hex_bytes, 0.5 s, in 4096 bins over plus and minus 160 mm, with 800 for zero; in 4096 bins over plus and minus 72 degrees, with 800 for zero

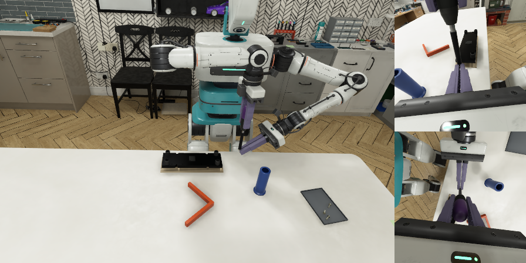R 203 494 757, 0 100 -1, 21 -1 -98, 31. L 214 636 760, -85 46 -26, -29 1 96, 3. Base. Camera 718, 2 58 81, 100 -4 0

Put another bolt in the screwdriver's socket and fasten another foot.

800800800800800800D647FE7FC801800800800D77800800800
